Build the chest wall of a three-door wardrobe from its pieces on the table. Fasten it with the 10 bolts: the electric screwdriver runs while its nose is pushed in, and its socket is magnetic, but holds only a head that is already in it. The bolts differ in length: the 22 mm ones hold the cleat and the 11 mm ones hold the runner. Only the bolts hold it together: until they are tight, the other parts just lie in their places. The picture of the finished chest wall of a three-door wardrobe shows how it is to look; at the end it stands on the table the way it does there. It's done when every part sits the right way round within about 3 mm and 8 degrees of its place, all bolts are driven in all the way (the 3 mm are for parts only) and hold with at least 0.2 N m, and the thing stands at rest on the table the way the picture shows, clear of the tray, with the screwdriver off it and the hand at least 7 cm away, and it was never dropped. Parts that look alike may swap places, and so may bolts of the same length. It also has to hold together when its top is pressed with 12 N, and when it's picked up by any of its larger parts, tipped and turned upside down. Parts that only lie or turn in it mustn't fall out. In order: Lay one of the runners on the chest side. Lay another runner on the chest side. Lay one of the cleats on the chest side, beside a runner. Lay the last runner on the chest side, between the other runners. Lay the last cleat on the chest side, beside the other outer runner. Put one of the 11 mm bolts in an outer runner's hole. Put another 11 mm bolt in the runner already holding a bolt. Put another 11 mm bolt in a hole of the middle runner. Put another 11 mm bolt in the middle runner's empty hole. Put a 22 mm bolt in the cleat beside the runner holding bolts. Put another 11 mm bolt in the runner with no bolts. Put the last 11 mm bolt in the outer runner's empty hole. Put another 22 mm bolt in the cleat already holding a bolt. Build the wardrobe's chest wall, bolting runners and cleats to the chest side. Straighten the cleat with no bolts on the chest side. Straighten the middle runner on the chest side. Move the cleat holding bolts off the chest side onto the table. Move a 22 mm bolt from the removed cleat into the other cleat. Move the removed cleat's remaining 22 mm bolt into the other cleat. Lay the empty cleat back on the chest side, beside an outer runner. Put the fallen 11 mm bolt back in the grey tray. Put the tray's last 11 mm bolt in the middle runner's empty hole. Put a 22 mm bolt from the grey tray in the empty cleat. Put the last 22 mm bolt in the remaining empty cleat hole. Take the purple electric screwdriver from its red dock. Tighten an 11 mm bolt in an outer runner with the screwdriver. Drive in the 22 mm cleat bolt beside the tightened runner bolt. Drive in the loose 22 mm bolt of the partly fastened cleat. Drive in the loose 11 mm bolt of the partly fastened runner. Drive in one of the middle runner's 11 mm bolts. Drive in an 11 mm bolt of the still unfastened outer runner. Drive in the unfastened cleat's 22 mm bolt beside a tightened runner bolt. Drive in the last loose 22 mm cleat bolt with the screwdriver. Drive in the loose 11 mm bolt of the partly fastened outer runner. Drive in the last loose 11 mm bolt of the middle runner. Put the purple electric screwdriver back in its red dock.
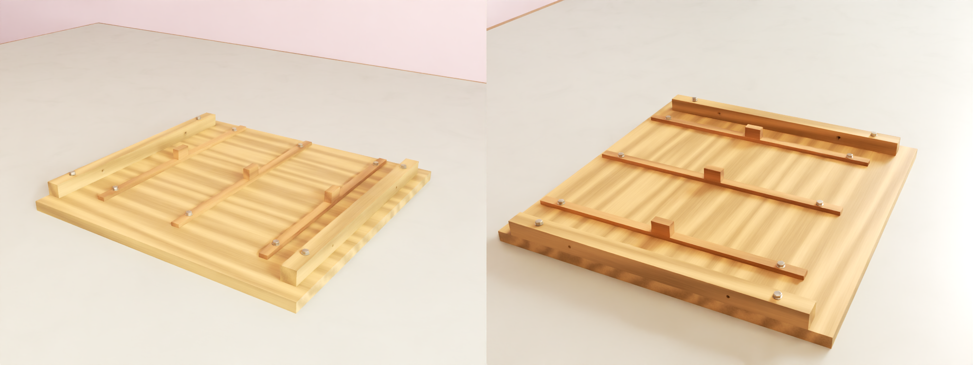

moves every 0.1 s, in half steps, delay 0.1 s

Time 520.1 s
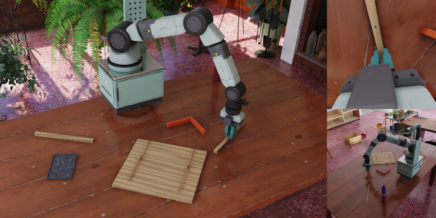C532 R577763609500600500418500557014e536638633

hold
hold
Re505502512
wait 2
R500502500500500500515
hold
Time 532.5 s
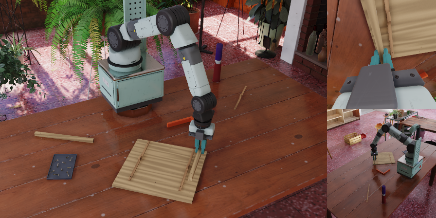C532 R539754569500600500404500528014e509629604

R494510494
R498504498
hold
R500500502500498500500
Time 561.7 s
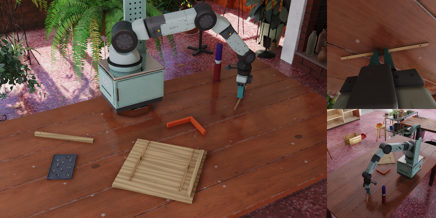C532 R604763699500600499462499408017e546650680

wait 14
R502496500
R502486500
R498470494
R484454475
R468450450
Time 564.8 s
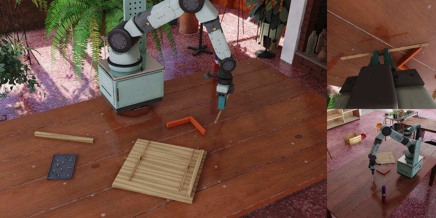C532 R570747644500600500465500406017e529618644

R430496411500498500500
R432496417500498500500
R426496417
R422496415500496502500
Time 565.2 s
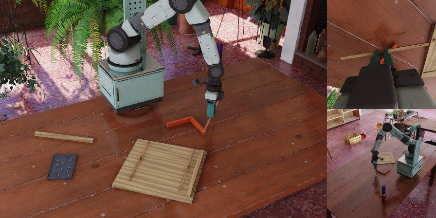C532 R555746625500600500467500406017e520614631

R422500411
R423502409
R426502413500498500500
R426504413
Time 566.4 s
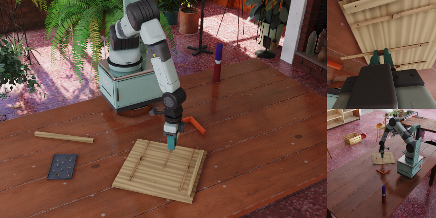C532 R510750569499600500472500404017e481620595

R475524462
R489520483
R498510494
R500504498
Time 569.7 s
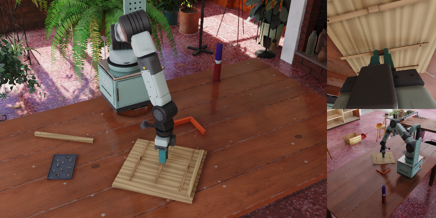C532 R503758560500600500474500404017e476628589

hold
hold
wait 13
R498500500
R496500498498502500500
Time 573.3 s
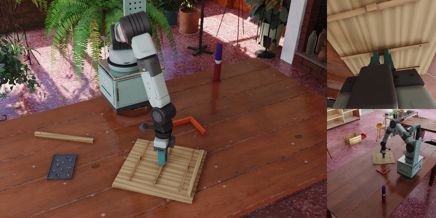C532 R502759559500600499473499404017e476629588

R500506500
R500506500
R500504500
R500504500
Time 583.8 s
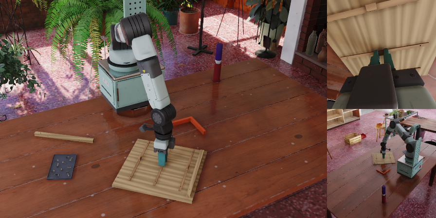C532 R502761559500600499473499404017e476630588

hold
R500498500
R500488500
R496476500500500500504
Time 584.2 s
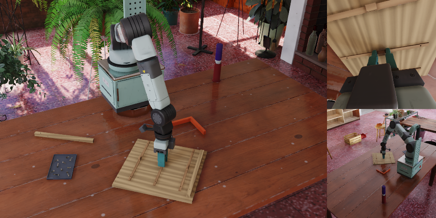C532 R502761559500600499473499404026e476630588

R480458503500500496500
R459446511501500490500
R433454517505498482500
R411470522506496475500
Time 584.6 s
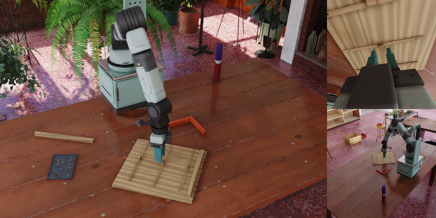C532 R498753560503600499473500404030e469623590

R400482527508496473500
R402488529508496473500
R402490527506496474504
R398490527504494474500
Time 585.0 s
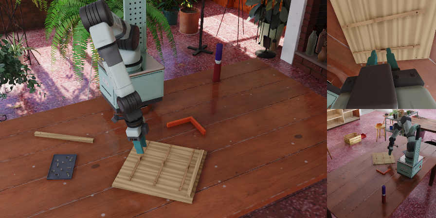C532 R479748566521598505477510403030e437621593

R398492527504494476500
R398494529503496480500
R398494533501498484500
R392494536499498486500
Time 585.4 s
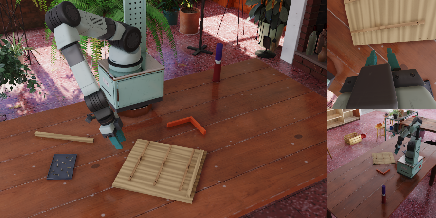C532 R458746571537593508483515403034e405627606

R392496532495498490500
R390498530492500497500
R390498532490502501503
R394500533486504505500
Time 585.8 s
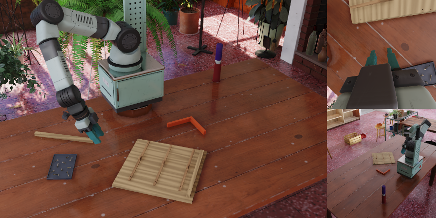C532 R435745579543590505485513402034e387631624

R395504539483506511500
R401510545479508517495
R405516549475508522500
R409520548474508524500
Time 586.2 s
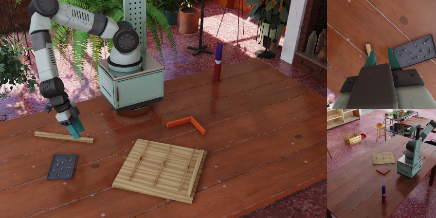C532 R413746587536593493480500402037e380628641

R415522550474508526500
R423520549474508526500
R425516551474506528500
R429514551474504528500
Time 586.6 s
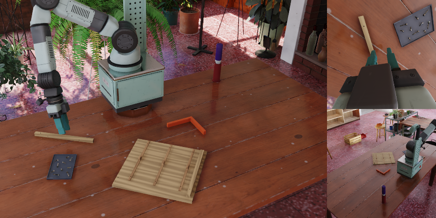C532 R395751597519594473477478405032e380623651

R431514549472502528500
R437514543474502526500
R443514540478502524500
R448514536479500519500e478528528
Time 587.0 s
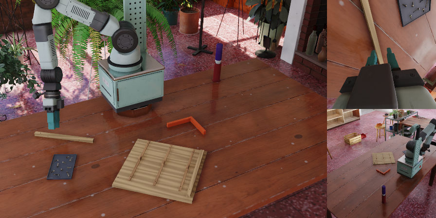C532 R381753607501589455482456412032e381621651

R464512527485500515500
R479508516491500511500
R492504505
hold
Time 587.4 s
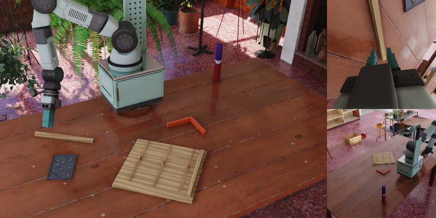C532 R374756613491583445487444418032e378626655

hold
hold
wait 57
R502500500502500500500
R504500498506500498500
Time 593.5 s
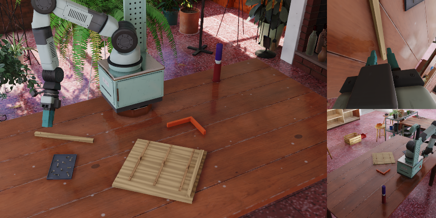C532 R373756613491583445488444418032e378626655

R508502495512500497500
R511504491518502497503
R515506489524502496500
R515508487530502496497
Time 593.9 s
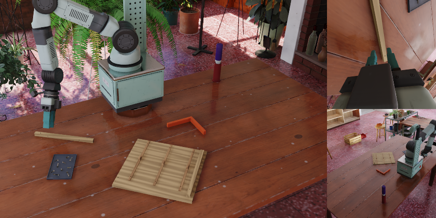C532 R375757612492588453486453413032e380624650

R517506485534502494500
R519506485536502493492
R519506485536500493500
R519508487536500493500
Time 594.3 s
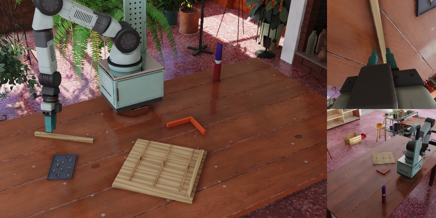C532 R379758609496597476483475405027e387621636

R515512489532502496500
R515518489528502496500
R509522491520500497500
R504522496510500497500
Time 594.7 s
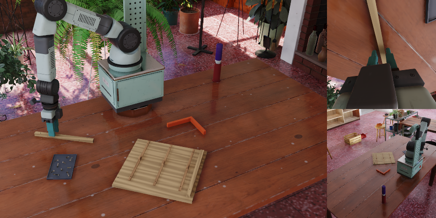C532 R382761606499600497482497402027e393622624

R500518498
hold
hold
hold
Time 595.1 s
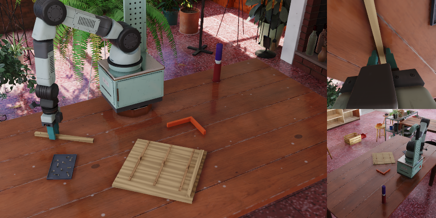C532 R382764606500600500482500402027e392626621

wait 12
R500500500500500500473
hold
hold
hold
hold
hold
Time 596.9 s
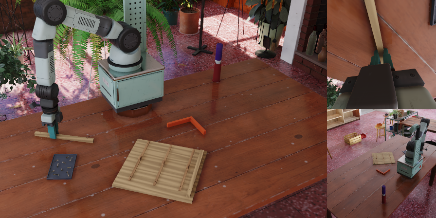C532 R382764606500600500482500402014e392625621

hold
hold
hold
hold
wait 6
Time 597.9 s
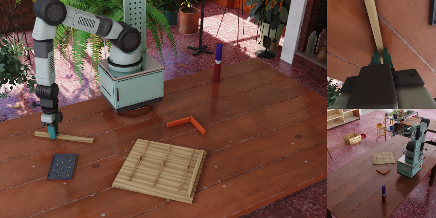C532 R382764606500600500482500402014e392625621

hold
hold
hold
R500492500
R502480500
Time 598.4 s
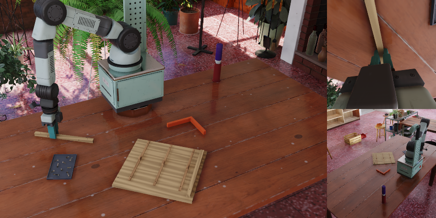C532 R382764606500600500482500402014e392625621

R512466493500506500500
R527456484500514500500
R546460473500524500500
R562468464500532500500
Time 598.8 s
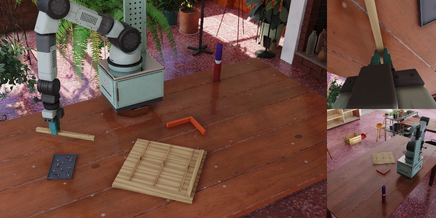C532 R386756604499600499475499403014e396620622

R567480459502536500500
R567488457502536500500
R567490459500536498500
R569486459498536498500
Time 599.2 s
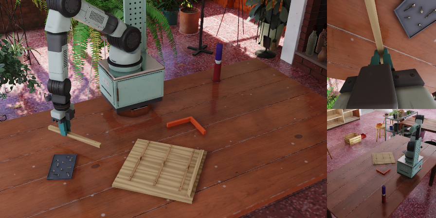C532 R400752595499600500451500413014e408615614

R567484461500536500500
R568486463500536500500
R572490467500538500500
R572494473500536498500
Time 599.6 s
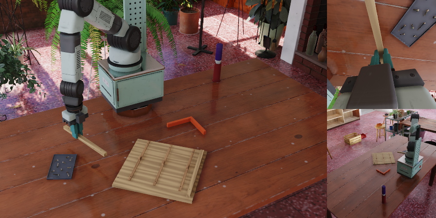C532 R414749587499600500430499429014e421612607

R576496475500536498500
R573498479500536500500
R575500483500536500500
R573502489500536500500
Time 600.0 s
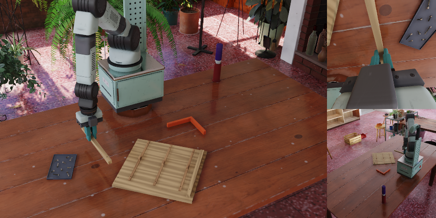C532 R430749582500600500413500450014e434611602

R574502493500536500500
R576502495500536498500
R578502499500536498500
R581504504500536500500
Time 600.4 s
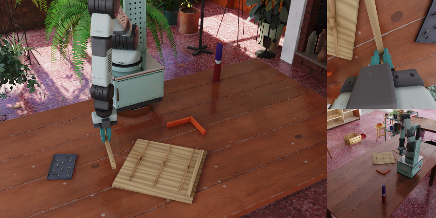C532 R445749581500600500403500475014e448611599

R581506506500536500500
R579506507500536500500
R577506507500536498500
R575508507500536498500
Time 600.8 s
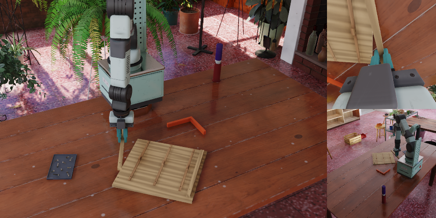C532 R462750582500600500400500502014e462611598

R569514505500532500500
R556518504500528500500
R540522505500520500500
R522522504500510500500
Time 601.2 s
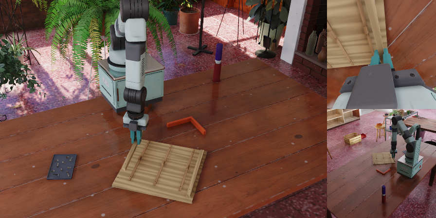C532 R476754583500600500403500524014e475614597

R510516501500504500500
hold
hold
hold
R500500500
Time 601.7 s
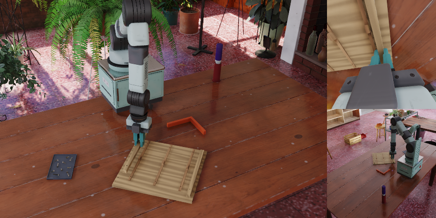C532 R478756584500600500404500527014e477617596

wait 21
R491500493
R479500485
R466504472498500500500
R459510465
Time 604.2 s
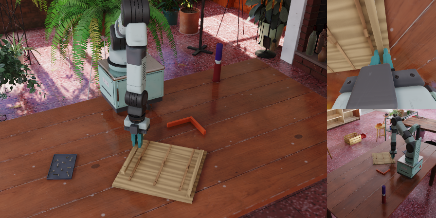C532 R475756581500600500404500527014e475617595

R468516472
R485520485
R496516494
hold
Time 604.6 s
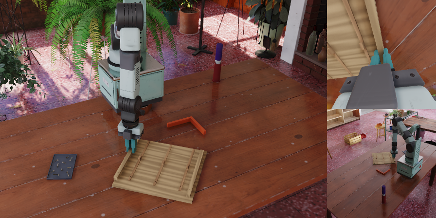C532 R470760577500600499404500527014e470620592

hold
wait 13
R500502500
hold
R500504500
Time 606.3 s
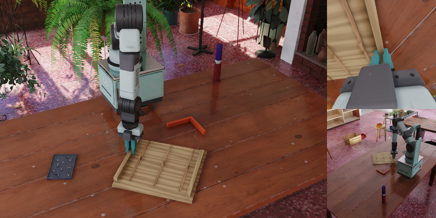C532 R469760576500600499404500527014e470621591

R500504500
R500506500
hold
hold
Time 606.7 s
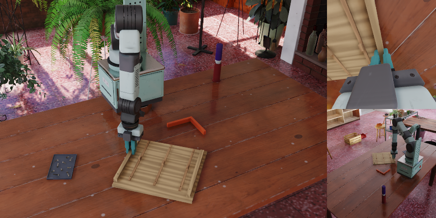C532 R469761576500600500404500527014e470622591

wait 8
R502504500498498500500
R502504500498496500500
hold
R500504500498500500500
R498506500498504500500
hold
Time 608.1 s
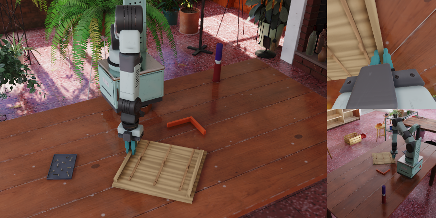C532 R469761576500600500404500527014e470622591

R498504500498504500500
hold
R500504500498500500500
hold
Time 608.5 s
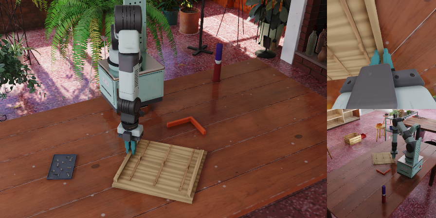C532 R469761576501600500404501527014e469622591

hold
R500504500498500502500
hold
hold
hold
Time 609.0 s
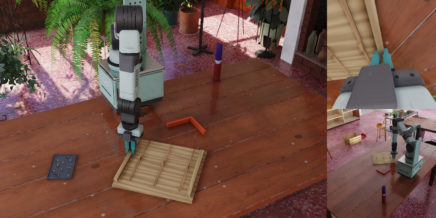C532 R469761576500600500404500527014e470622591

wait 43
R500502500
R502500500498500500515
R502500500498500500512
hold
hold
hold
hold
hold
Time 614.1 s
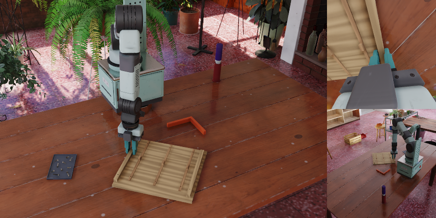C532 R470761576500600499404500527026e470622591

hold
R498496500
R498488500
R494476500500500500510
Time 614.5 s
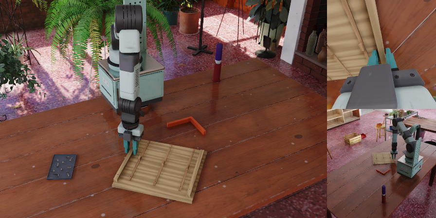C532 R469761576500600499404500527026e470622591

R484458497500502500500
R463446489500504500530
R438444476500506500500
R416452468502508500525
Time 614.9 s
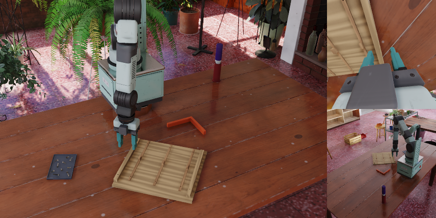C532 R464752575500600499404501529056e469615595

R403462465502508500500
R401472467500508500517
R402476469500510500500
R402480469500510500506
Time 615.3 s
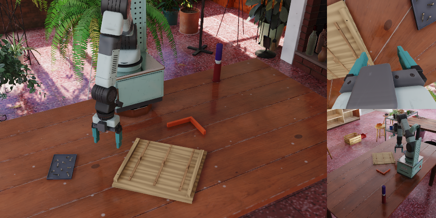C532 R444744568500600499406501535088e459610598

R400486469500508500500
R394492471500508502500
R398498473500510502500
R402502473500510500500
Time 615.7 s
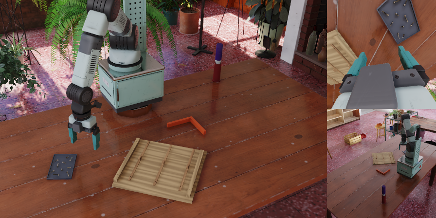C532 R423741562500600500409500541094e447612597

R416510474500508500500
R432514477500506500500
R459518485500504500500
R481518493
